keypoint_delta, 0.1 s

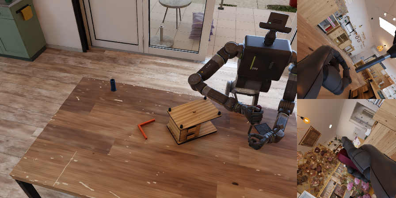R 627 943 889, 90 -30 -31, -37 -14 -92, 0, tips 65 97 78, 21 38 84, 5 31 73, -11 30 68, -28 42 75. L 572 1149 882, -95 -16 26, 26 3 96, 0, tips 18 -41 105, 19 -54 107, 6 -45 63, -10 -43 56, -22 -42 51. Base. Camera 2065, -1 69 73, 100 1 0

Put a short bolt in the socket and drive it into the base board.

R499499500501502499501502499t500499502i500499496m500501493r500502496l500500498 L500500513500501501500500501t502489493i503512491m500500500r500500500l501500500 B500500500
